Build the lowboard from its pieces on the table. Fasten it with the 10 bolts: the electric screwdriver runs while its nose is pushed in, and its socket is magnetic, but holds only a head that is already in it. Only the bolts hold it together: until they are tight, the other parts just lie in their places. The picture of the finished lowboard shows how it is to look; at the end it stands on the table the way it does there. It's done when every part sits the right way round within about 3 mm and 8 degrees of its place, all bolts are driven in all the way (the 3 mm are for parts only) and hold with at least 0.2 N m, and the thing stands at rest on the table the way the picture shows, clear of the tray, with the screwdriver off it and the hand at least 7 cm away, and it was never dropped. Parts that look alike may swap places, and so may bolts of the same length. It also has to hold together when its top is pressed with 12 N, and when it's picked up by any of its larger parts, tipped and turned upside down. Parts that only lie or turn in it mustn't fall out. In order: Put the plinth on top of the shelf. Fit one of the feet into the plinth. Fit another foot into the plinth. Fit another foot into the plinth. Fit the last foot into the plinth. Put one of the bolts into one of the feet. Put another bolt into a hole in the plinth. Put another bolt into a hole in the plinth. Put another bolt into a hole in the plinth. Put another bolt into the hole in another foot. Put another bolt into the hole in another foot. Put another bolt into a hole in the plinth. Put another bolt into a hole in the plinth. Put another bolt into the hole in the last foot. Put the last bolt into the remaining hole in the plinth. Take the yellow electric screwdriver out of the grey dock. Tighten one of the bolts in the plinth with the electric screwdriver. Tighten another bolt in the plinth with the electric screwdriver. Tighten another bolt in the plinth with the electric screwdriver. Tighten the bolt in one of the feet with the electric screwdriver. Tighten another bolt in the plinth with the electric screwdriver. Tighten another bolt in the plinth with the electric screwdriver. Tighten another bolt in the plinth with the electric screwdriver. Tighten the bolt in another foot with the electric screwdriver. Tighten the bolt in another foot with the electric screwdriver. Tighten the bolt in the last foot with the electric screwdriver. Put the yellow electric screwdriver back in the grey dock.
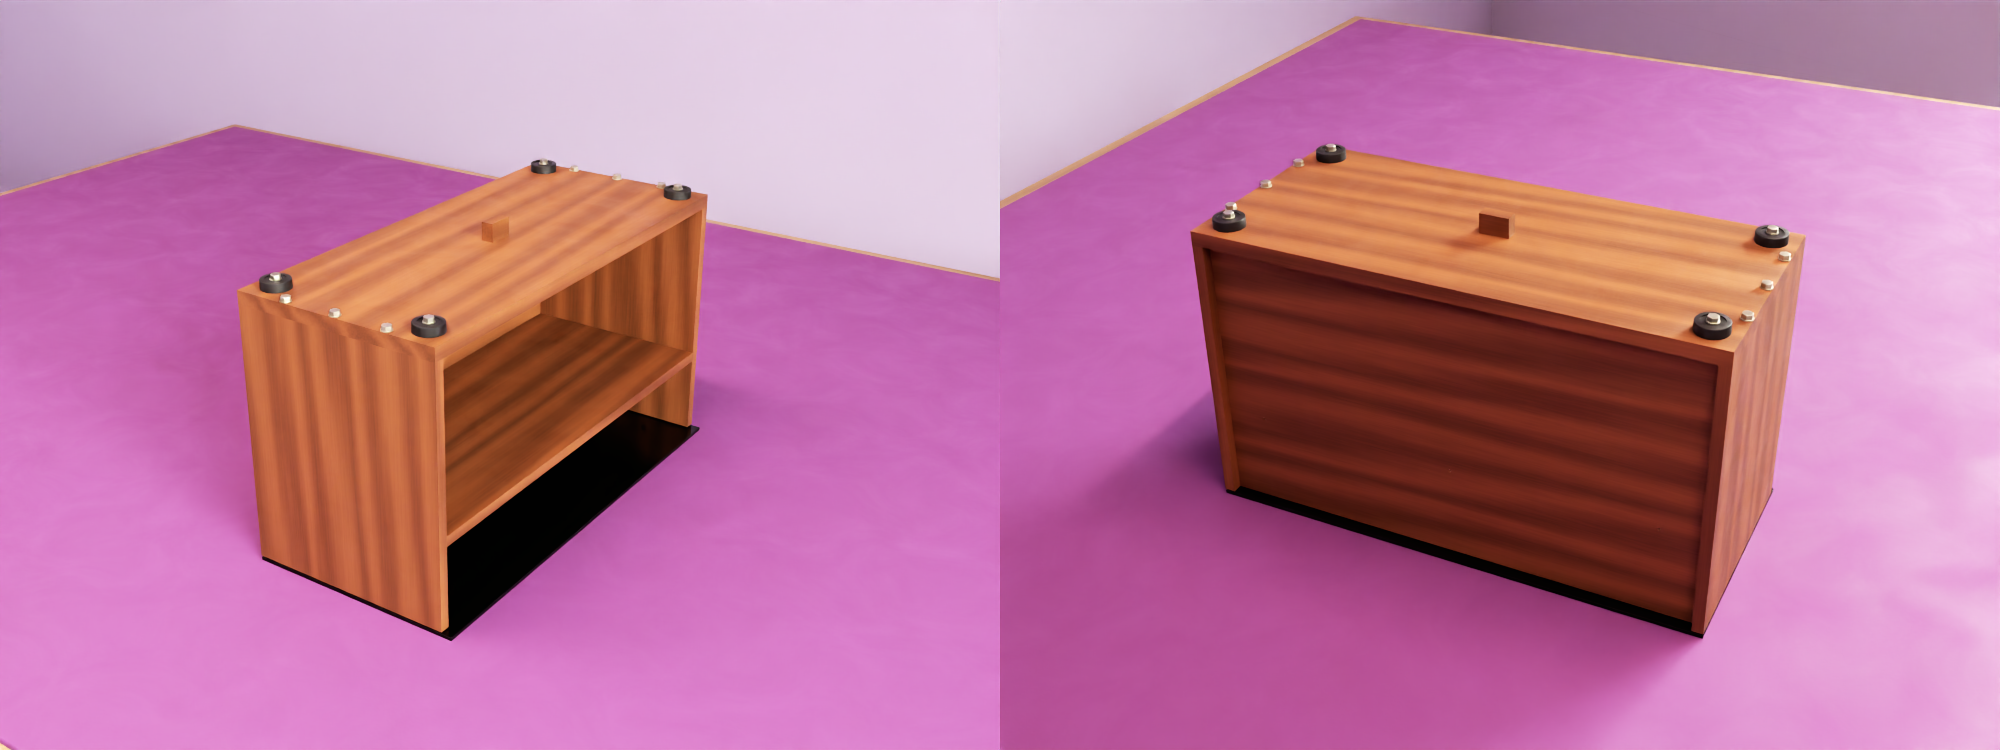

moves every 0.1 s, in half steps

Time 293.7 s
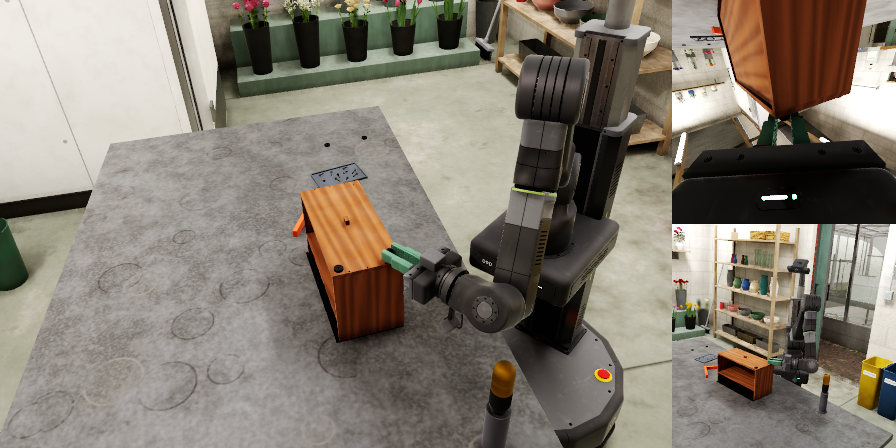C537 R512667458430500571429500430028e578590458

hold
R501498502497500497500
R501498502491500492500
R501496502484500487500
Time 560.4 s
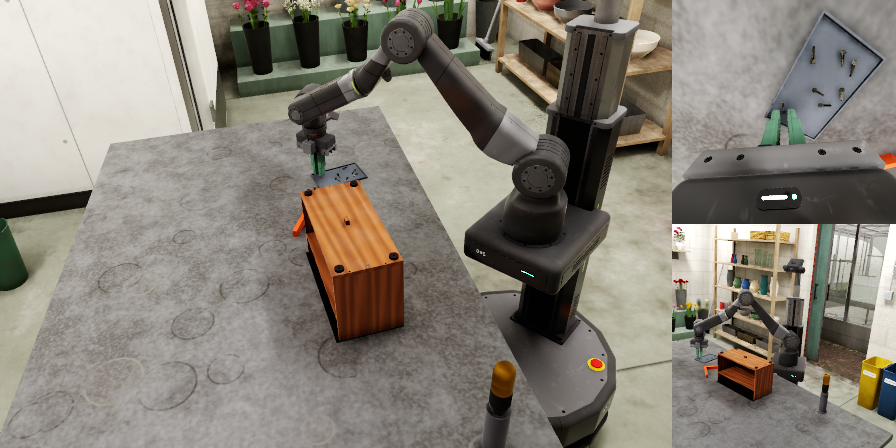C537 R470711609499600500583501444010e532599565

hold
hold
hold
hold
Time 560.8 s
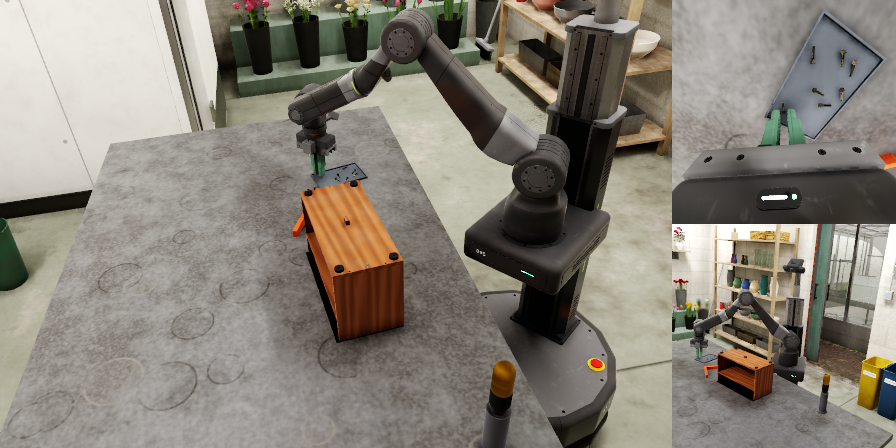C537 R470711609499600500583501444010e532599565

hold
hold
hold
hold
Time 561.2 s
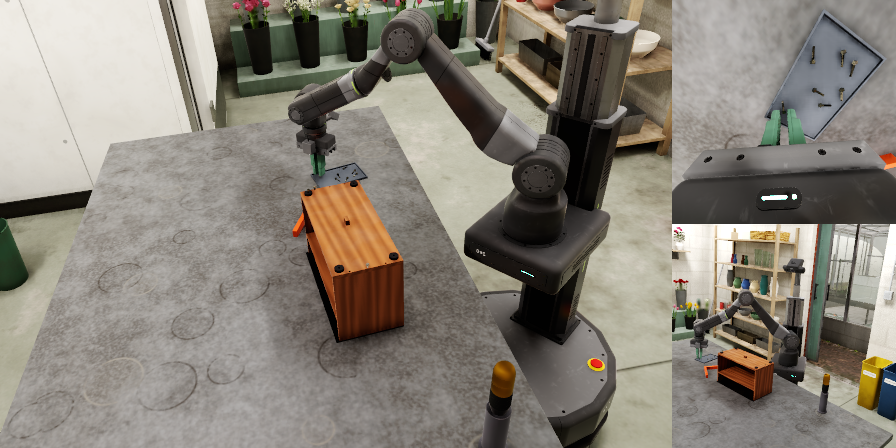C537 R470711609499600500583501444010e532599565

hold
hold
hold
hold
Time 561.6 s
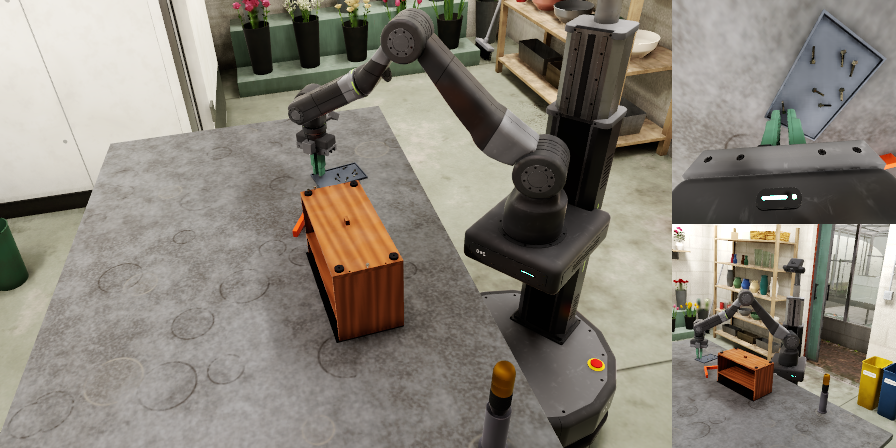C537 R470711609499600500583501444010e532599565

hold
hold
hold
hold
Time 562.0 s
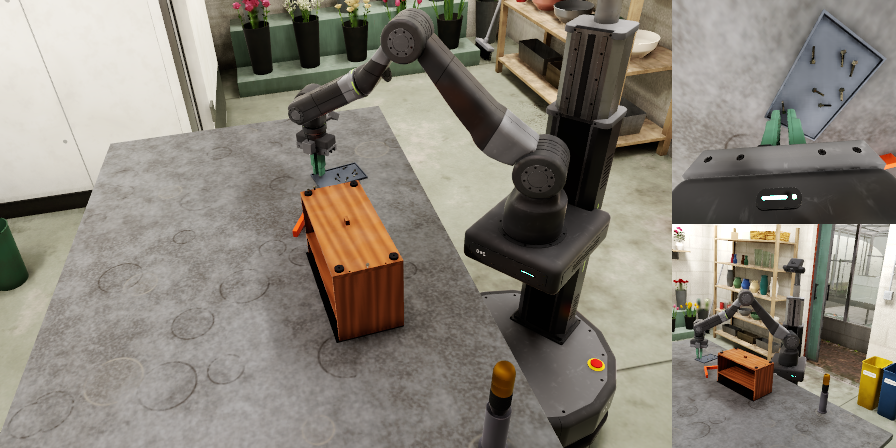C537 R470711609499600500583501444010e532599565

hold
hold
hold
hold
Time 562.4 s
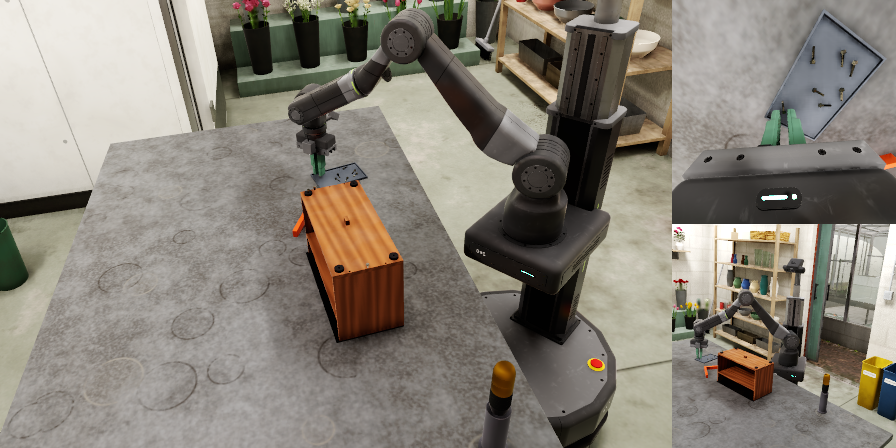C537 R470711609499600500583501444010e532599565

hold
hold
hold
hold
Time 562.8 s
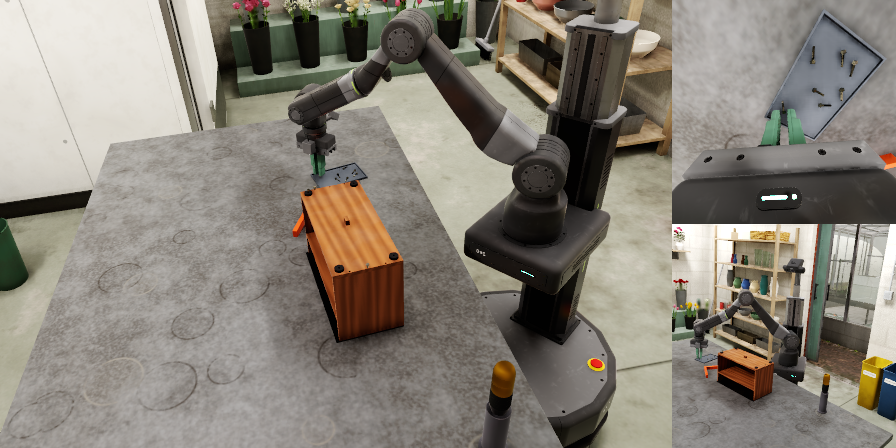C537 R470711609499600500583501444010e532599565

hold
hold
hold
hold
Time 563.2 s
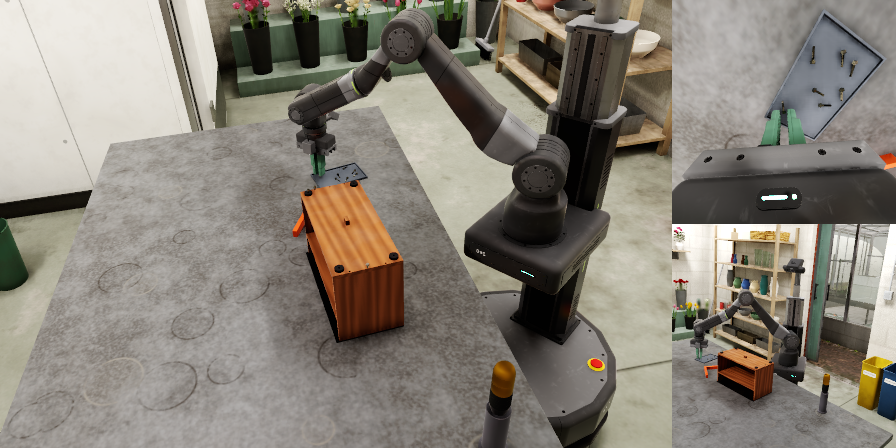C537 R470711609499600500583501444010e532599565

hold
hold
hold
hold
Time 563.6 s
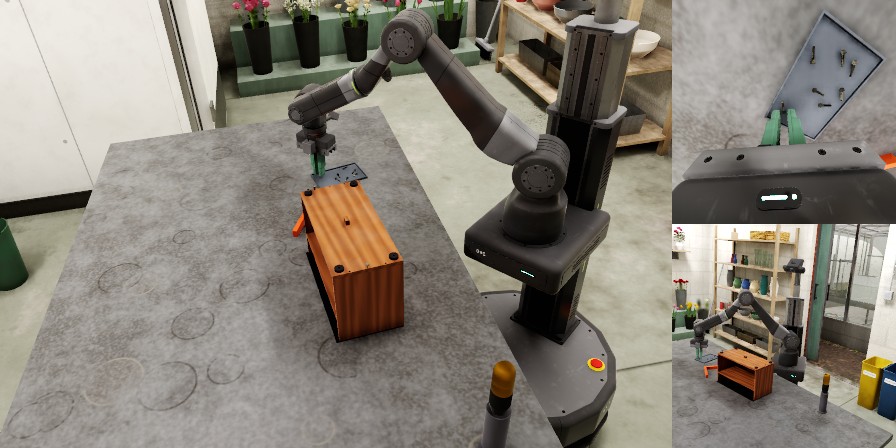C537 R470711609499600500583501444010e532599565

hold
hold
hold
hold
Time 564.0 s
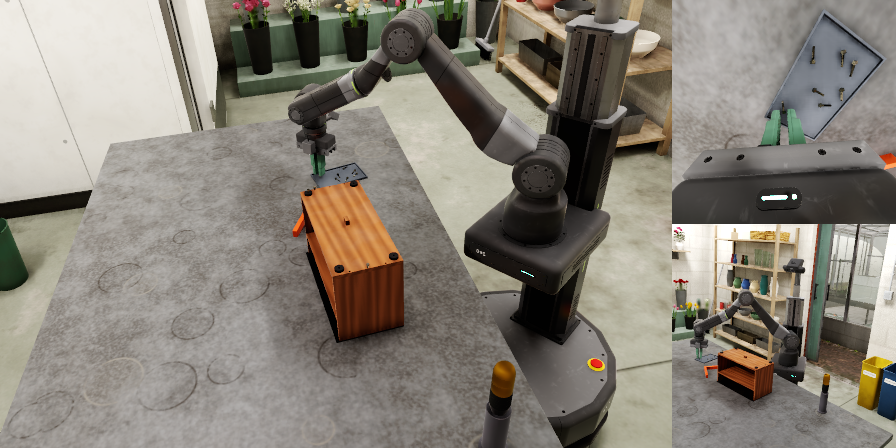C537 R470711609499600500583501444010e532599565

R502500499
R500504500
R499508498
R499508498
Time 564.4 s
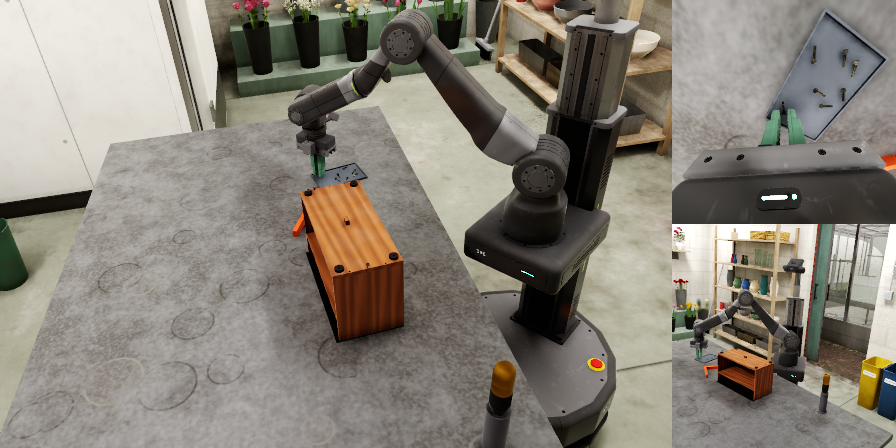C537 R470713609499600500583501444010e531600565

R499506498
R502504499
R503504500
hold
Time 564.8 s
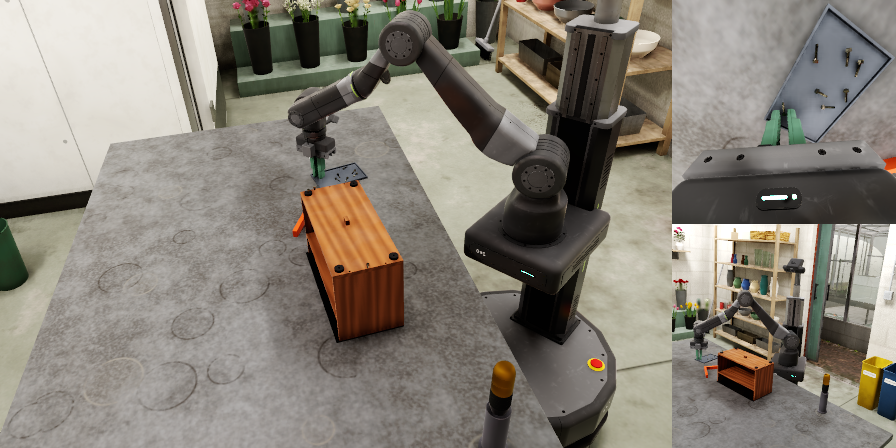C537 R470714609499600500583501444010e531601565

hold
R502498499500500500490
hold
hold
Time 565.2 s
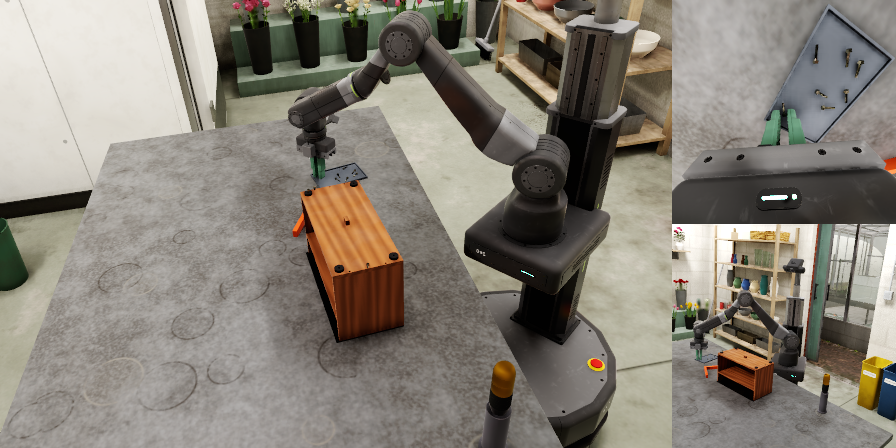C537 R470714609499600500583501444010e531601565

hold
hold
hold
hold
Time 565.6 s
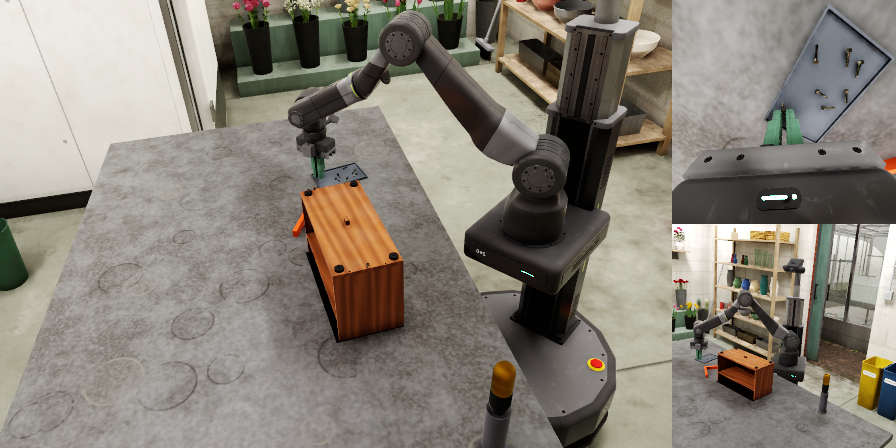C537 R470714609499600500583501444006e531601565

hold
hold
hold
hold
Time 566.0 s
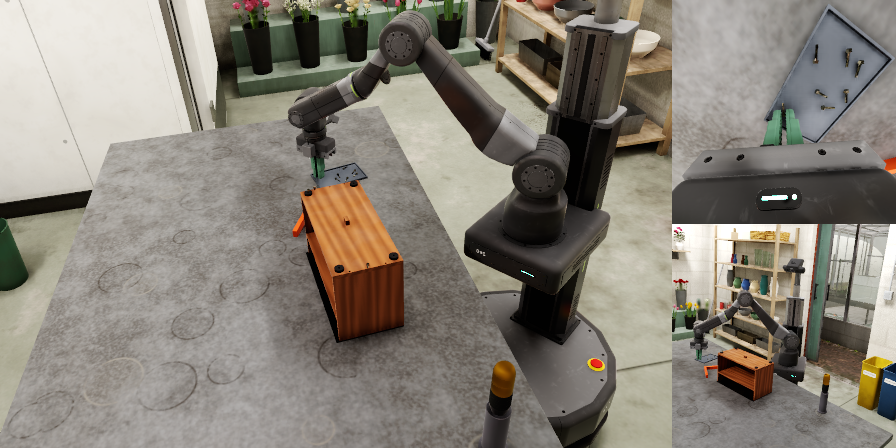C537 R470714609499600500583501444006e531601565

hold
hold
hold
hold
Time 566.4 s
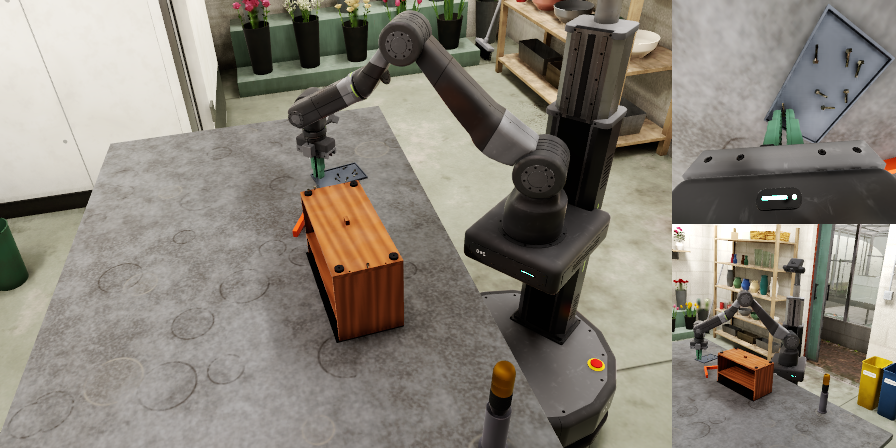C537 R470714609499600500583501444006e531601565

hold
hold
hold
hold
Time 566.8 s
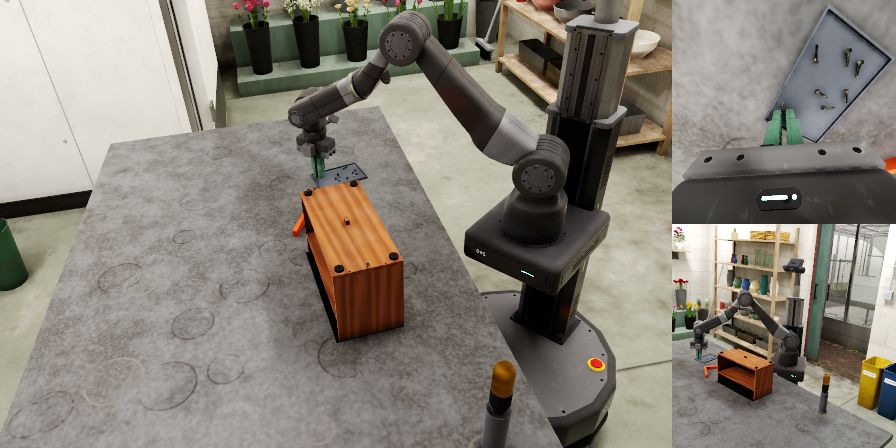C537 R470714609499600500583501444006e531601565

hold
hold
hold
hold
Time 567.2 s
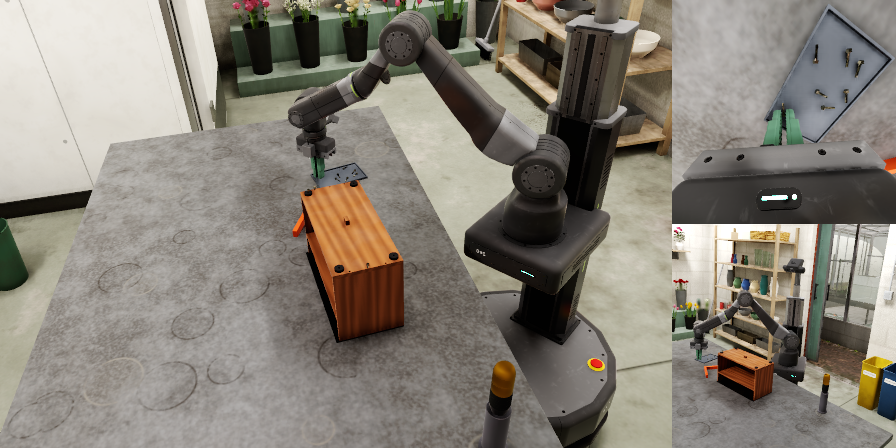C537 R470714609499600500583501444006e531601565

hold
hold
hold
hold
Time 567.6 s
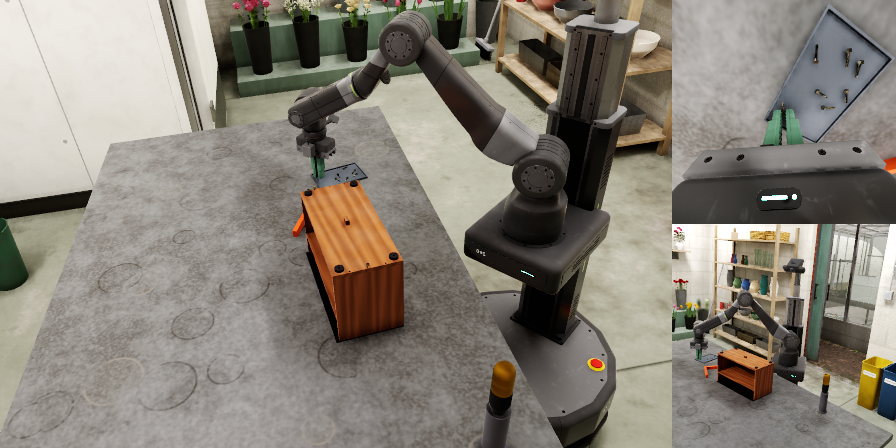C537 R470714609499600500583501444006e531601565

hold
hold
hold
hold
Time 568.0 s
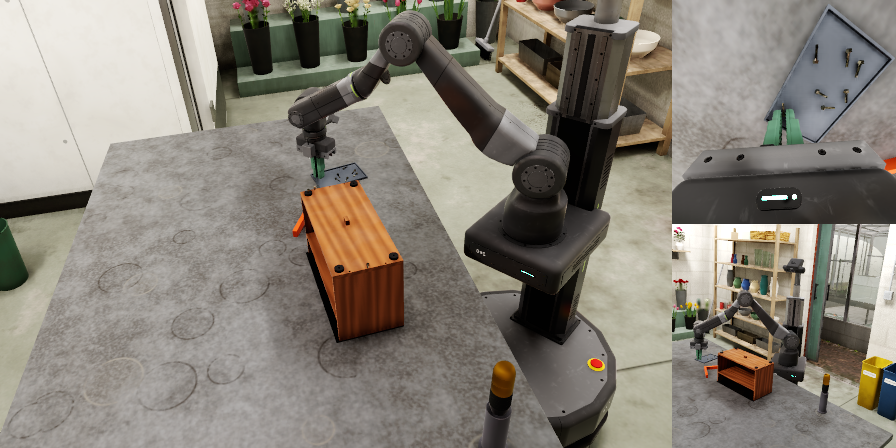C537 R470714609499600500583501444006e531601565

hold
hold
hold
hold
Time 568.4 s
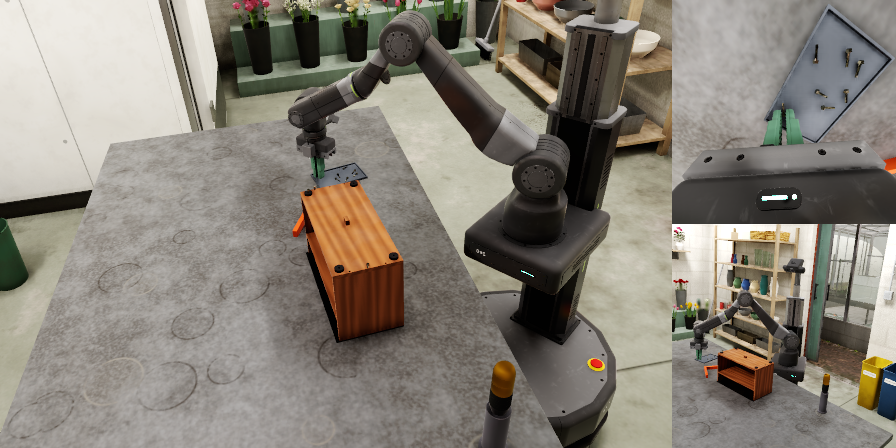C537 R470714609499600500583501444006e531601565

hold
hold
hold
hold
